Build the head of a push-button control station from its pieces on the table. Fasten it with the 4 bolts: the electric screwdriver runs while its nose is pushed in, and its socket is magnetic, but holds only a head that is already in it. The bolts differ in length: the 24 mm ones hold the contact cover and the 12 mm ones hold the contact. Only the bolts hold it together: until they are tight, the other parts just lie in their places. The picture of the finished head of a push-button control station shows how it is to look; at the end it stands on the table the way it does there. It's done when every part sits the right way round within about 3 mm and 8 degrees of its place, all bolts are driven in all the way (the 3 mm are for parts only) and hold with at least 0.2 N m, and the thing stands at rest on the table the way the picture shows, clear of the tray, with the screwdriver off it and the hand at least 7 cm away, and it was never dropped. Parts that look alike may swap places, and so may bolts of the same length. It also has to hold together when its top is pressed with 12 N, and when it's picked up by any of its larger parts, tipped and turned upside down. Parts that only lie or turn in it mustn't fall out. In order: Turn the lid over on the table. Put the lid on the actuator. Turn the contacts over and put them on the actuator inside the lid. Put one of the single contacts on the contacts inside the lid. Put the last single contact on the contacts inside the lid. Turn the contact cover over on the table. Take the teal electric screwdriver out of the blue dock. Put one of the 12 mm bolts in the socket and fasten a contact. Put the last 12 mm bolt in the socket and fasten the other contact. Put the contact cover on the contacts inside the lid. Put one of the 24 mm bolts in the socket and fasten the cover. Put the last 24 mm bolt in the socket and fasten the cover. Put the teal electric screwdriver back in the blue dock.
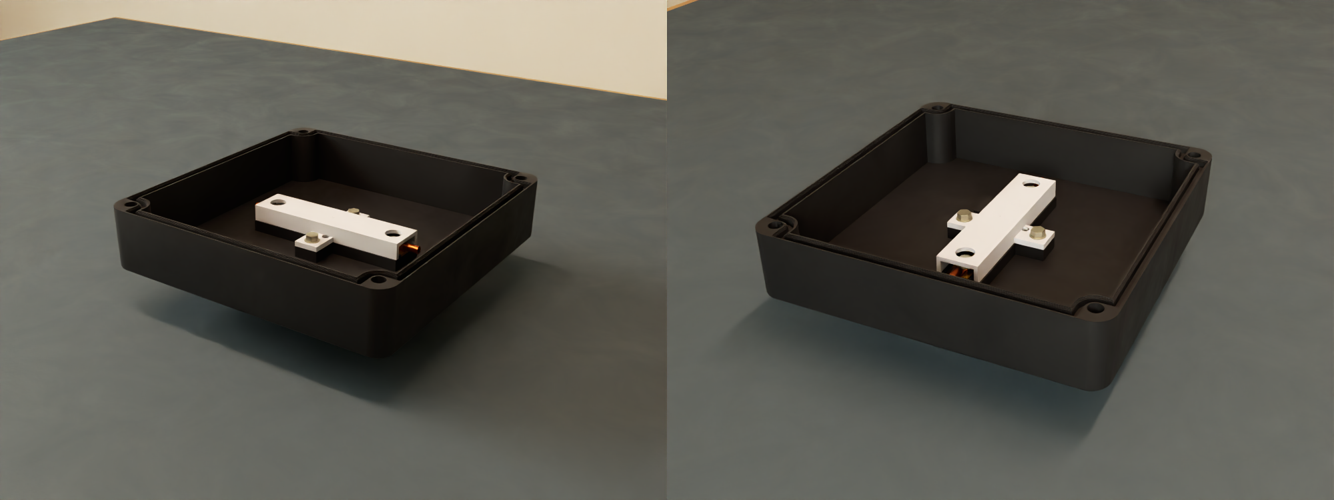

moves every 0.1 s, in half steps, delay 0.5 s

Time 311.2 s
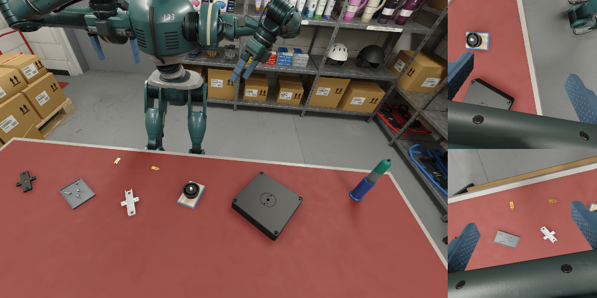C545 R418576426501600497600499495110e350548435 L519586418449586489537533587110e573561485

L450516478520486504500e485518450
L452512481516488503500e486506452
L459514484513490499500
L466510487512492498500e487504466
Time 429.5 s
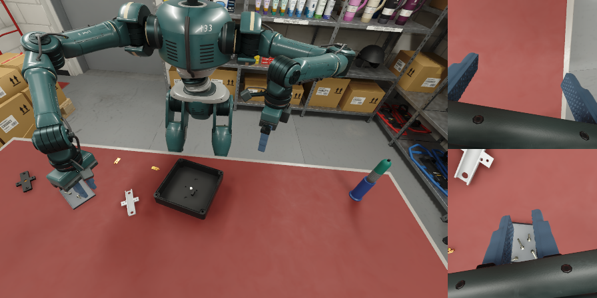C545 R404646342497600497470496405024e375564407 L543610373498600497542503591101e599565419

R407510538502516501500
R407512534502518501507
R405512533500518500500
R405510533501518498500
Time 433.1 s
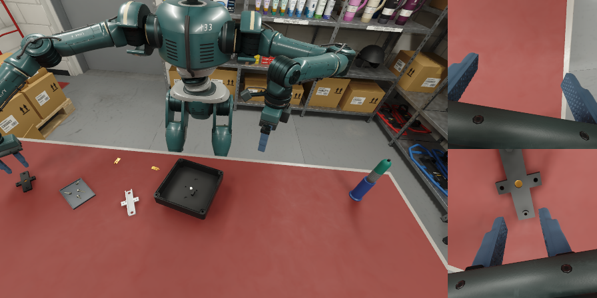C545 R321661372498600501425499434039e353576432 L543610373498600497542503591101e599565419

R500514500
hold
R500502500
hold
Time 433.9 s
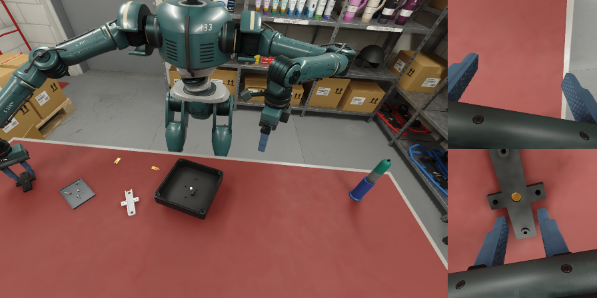C545 R322670372498600501425499434036e357582428 L543610373498600497542503591101e599565419

hold
hold
hold
hold
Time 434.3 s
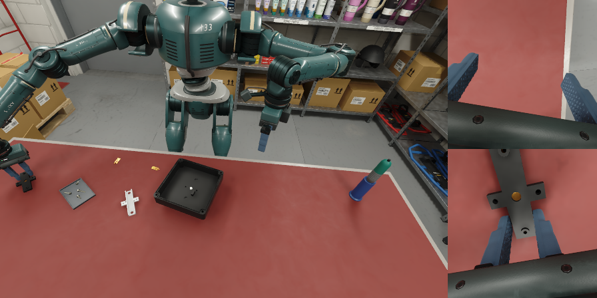C545 R321670372498600501425499433025e357582428 L543610373498600497542503591101e599565419

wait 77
R500496500 L498500499
R501486498 L489502500501498507500
R500474500 L477504497502496516500
R504460502 L459506495503494528500
R511454500500498496500 L438508493505492539495
R537458496498494488500 L420508489506490551500
R563466495496490479500 L410510487509488559487
R588468493495486472500e484476521 L407508488510488561500
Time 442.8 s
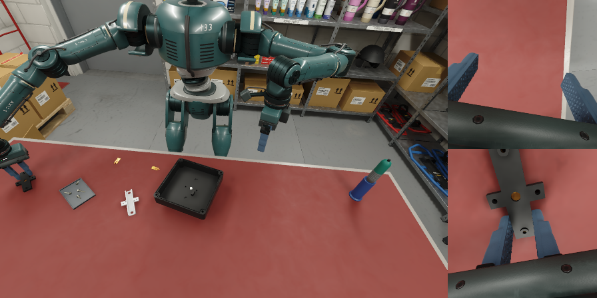C545 R322669372498600501425499434024e355580429 L541610373494600498541504591101e599565419

R602468492495482465500 L407506488511488559489
R611470491494482463500 L408504486513488560500
R611472490492482464500 L409504484515490561500
R613472490490482463500 L410504487515490561500e482548490
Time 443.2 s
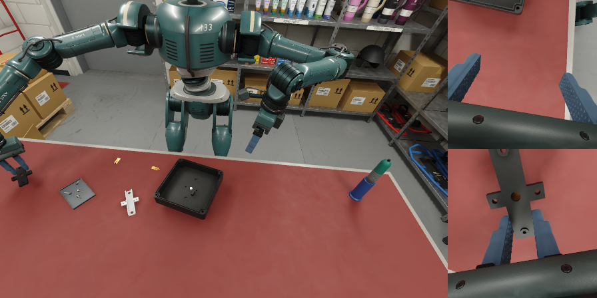C545 R327660372503600500427502431024e351574434 L527612371465594500533512594091e598569418

R613470490488484462500 L412502488515492561500
R610468493488484462500 L413502489517492562500
R608468492487484464500 L415504489518494560500
R609468491485484463500 L422502490517496557500
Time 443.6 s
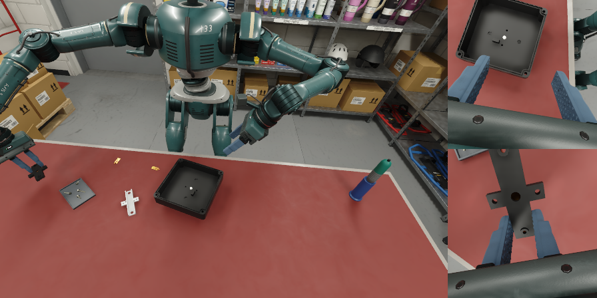C545 R348653370527596498438515423024e349572438 L507613368429570503519514597076e596578417

R609468491485486463500e502508494 L430500489513496549500
R607468490485486463500 L440502493510498537500
R604468491483488464500 L447500497508498523500
R606470492483488464500 L456500501
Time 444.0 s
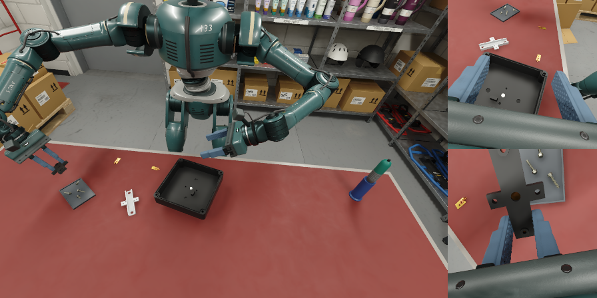C545 R371647369551586495453523415024e349573440 L488613365406533505508508599076e589592414

R607468494483490464500 L467500501500500504500
R608466492480490465500
R608466492480492465500e514524482 L496500500500500500500
R604466493480492465500
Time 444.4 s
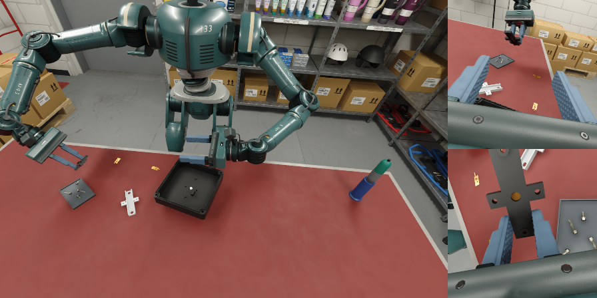C545 R390641367570572494467524409024e349574439 L476613364400503505505502600076e581605413

R602466492480494465500
R602466492480496465500
R603464494478496464500
R597466497480496465500e531544474
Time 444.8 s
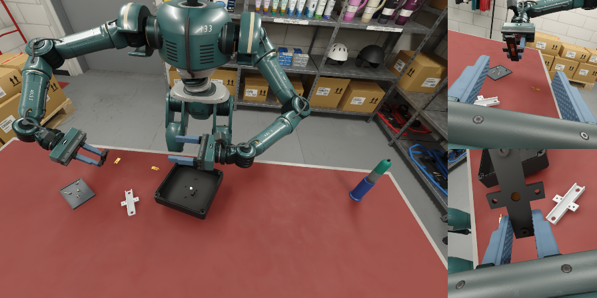C545 R416633366588548492482517403024e352580436 L469613363400498505505501600076e575608411

R589468497482498471500 L500500500
R575478498487498479500
R559486499492498488500
R542496499
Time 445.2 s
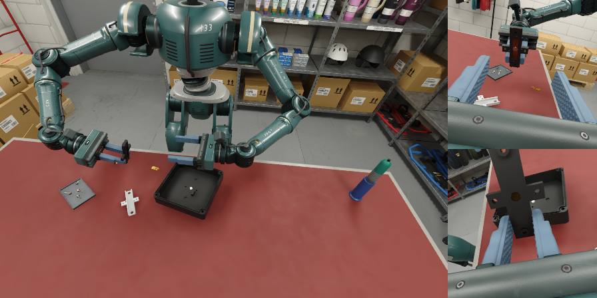C545 R437626364597523491489507401024e357589431 L469613364400498505505500600076e575608411

R529500498
R516502498
hold
hold
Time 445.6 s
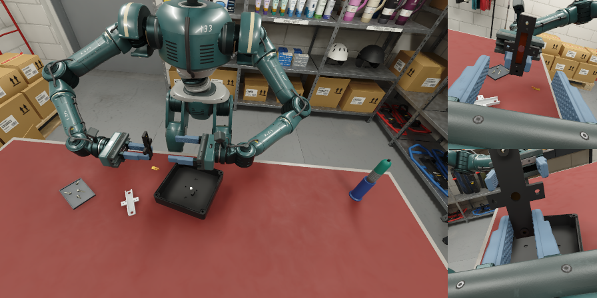C545 R455620364600503491492497400024e363596427 L469613364400498505505500600076e576608411

hold
hold
hold
hold
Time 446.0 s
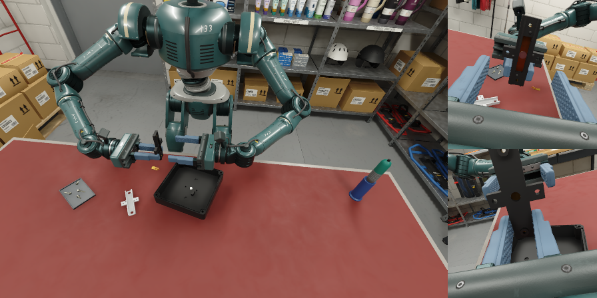C545 R460620363600502491491497400024e365597425 L469613364400498505505500600076e576608411

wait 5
L497500501500500500503
L488500502
L480498502500500500492
L469496502500498500500
L462496501e482496486
L466498503
L475500502501500498500
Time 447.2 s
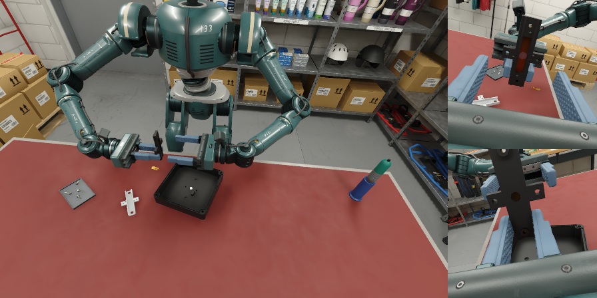C545 R460620364600502491491497400024e365597425 L468613364400498505505500600079e575608411

L481502503
L486500503
L491500500
hold
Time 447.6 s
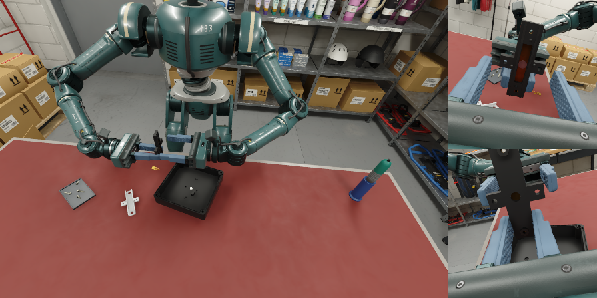C545 R460620364600502491491497400024e365597425 L461612364400498504504501600071e572608408

hold
L500500500500500500460
L500500500500500500460
L500500500500500500460
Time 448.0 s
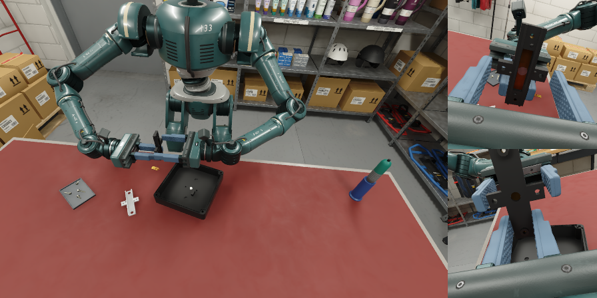C545 R460620364600502491491497400024e365597425 L458613365400499504504500600071e570608407

L502500501500500500460
L500500500500500500490
L500500500500500500490
L500500500500500500490
hold
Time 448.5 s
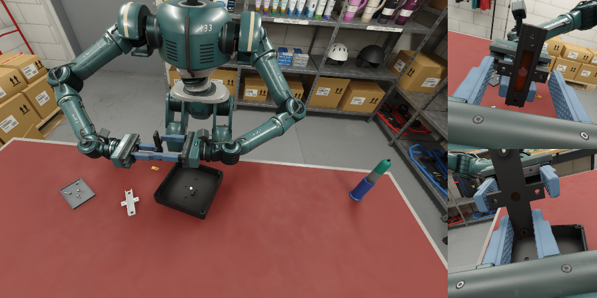C545 R460620364600502491491497400024e365597425 L458613364400499504504500600058e570608407

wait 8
R500500500500500500516
hold
hold
hold
hold
hold
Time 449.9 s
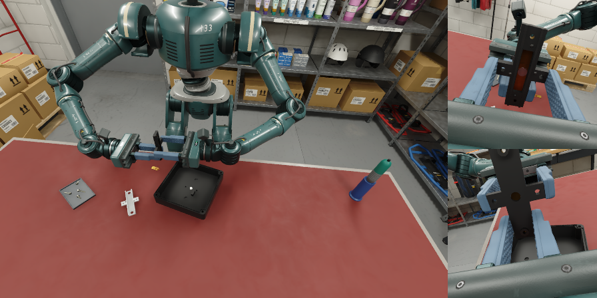C545 R460620364600502491491497400024e365597425 L458613365400499504504500600058e570608407

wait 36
R497500501 L503500499
R488500502 L512500498
R475502502 L523502497498500499500
R455502502 L529508498483502488500
R439502504499500502500 L532518496466506477500
R433498508498500510500 L528526497453510467500
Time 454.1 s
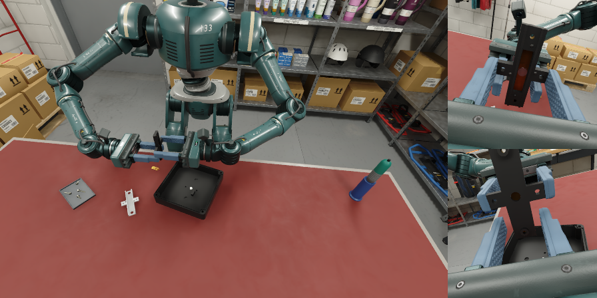C545 R460620364600502491491497400040e365597425 L458613365400499504504500600058e570608407

R434496511497500523500 L524534495445512461500
R440492518496498540500e457430523 L522536494444516458500
R445490522495496552500 L522536494445520456500
R446488524492496558500 L524534495447526457500
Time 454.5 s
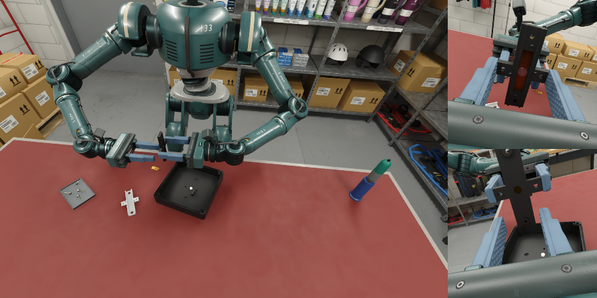C545 R453620364600503491491497400040e362596429 L463614364400505505505508600058e574605408

R445488526492494560500 L525534493447530457500
R441488525494494559500 L526534491451534457500e487450475
R438488523494492559500 L526534491454536456500
R436488522496492559500 L527532492458540456500
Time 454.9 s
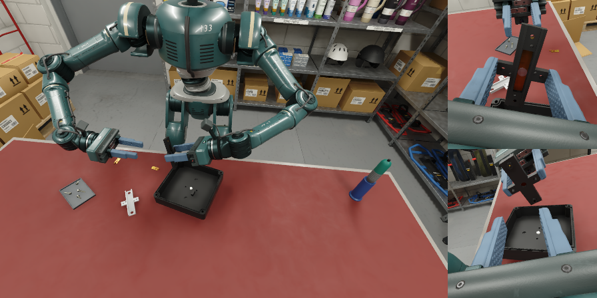C545 R440620367597523492493492401040e353583434 L468622363406534507522541589058e576595403

R435488524496490559500 L527532492460544456500
R434486526498488560500 L528528490464546456500
R434486526498488560500 L527528492467548455500
R434484526499488558500 L527528492472550455500
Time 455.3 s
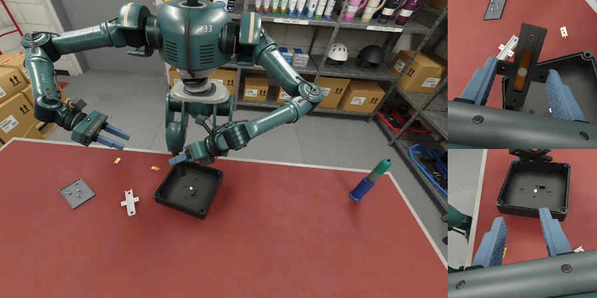C545 R428617372579560493502486401040e349569439 L474630361424564508555558561058e574585398

R435482524501488557500 L527528492476552455500
R441484520503488554500 L527526492482550455500
R451486518502490545500e507474490 L527524494487548459500
R466490513502492531500 L520528494491538470500
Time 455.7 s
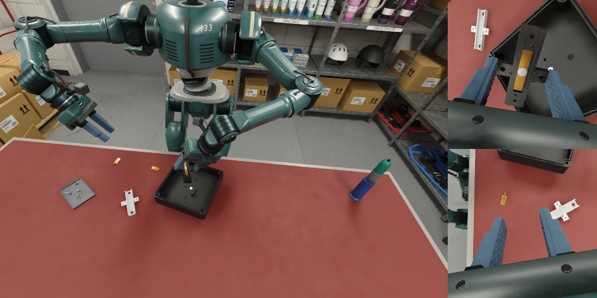C545 R414614377548588495515486402040e348561442 L481636358450587507585547523058e567578393

R478492510502494520500 L512532497494526478500
L504534500497512488500
R497498501 L502528501
L502518501
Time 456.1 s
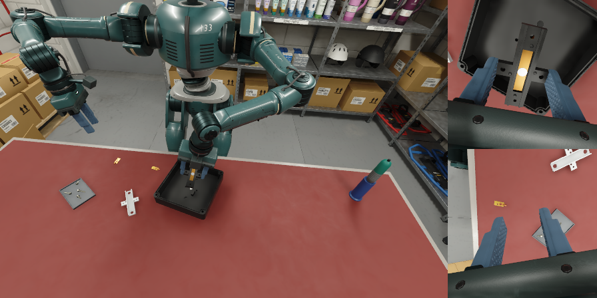C545 R401611382511599497526494404040e348556441 L488642356483598505597518483058e558574388

hold
hold
hold
hold
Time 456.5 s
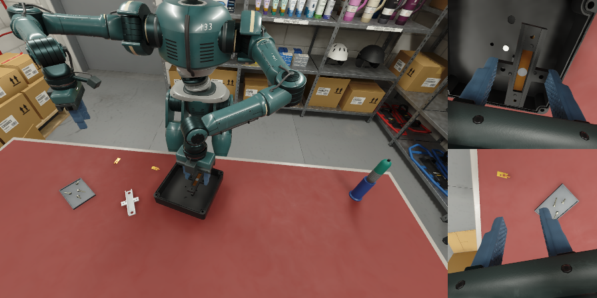C545 R397610383498600498530498405040e349555440 L490648355498600503594503467058e553575387

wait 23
L497502501
L492506503
L487514505500502500500
L476524509
L468532512498502499500
L474532510
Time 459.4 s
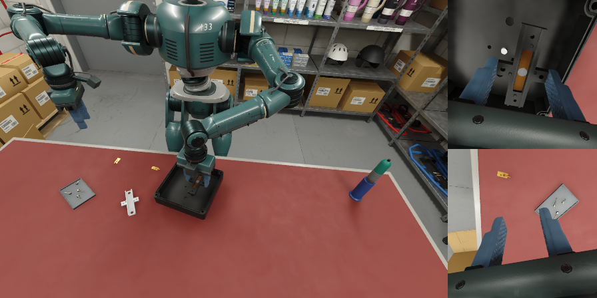C545 R397610383498600498530499405040e349555440 L490649355497600503594504467058e553575387

L484528506
L493524501
L497522501
L501518498
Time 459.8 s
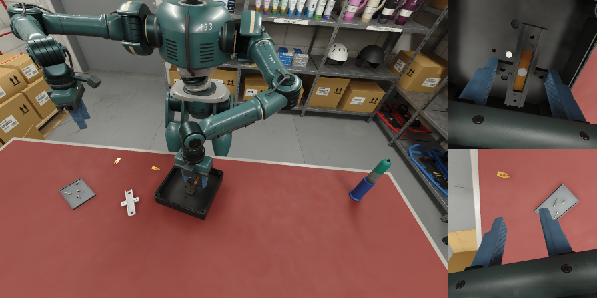C545 R397610383498600498530499405040e349555440 L486653356497600503594504466058e549578386

L502514496
L501508498
L501504498
L501502498
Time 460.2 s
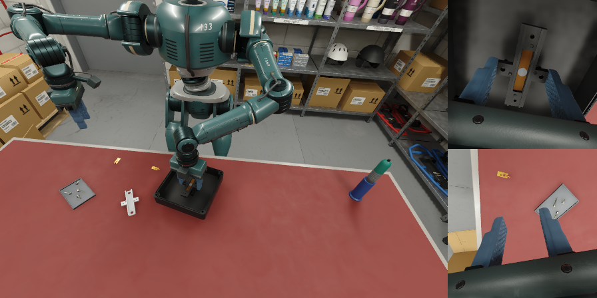C545 R397610383498600498530499405040e349555440 L483659357498600502594503466058e546581387

hold
L502500501
L503500503
L498502504
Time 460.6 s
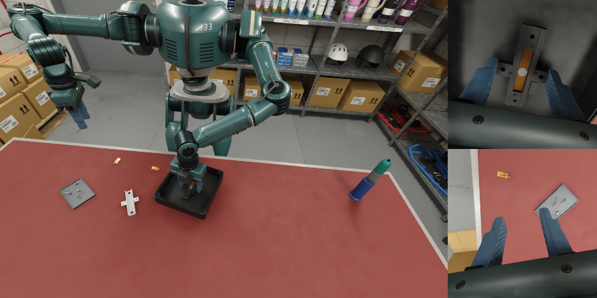C545 R397610383498600498530499405040e349555440 L483661357498600502594503466058e546582387

L496500500
L498500499
L503500499
L501500503
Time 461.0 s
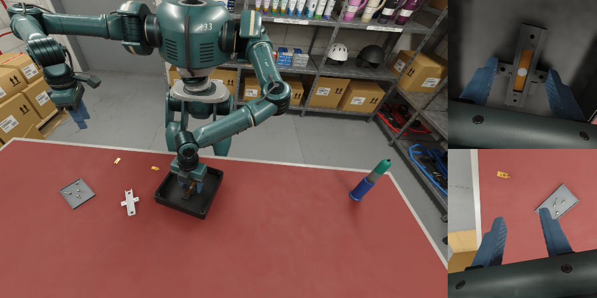C545 R397610383498600498530499405040e349555440 L484661357497600502594503466058e546582387

L498500504
L497500501
L497502497
L501502498
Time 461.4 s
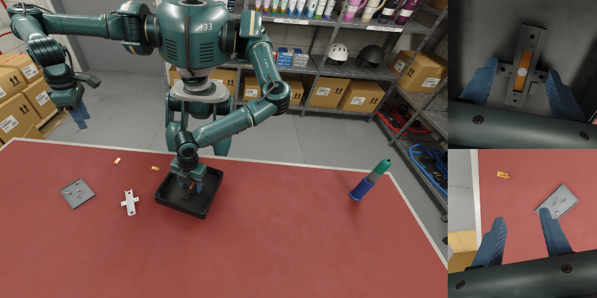C545 R397610383498600498530499405040e349555440 L484661357498600502594503465058e546582387

L504502502
L501502503
L497504503
L497502501
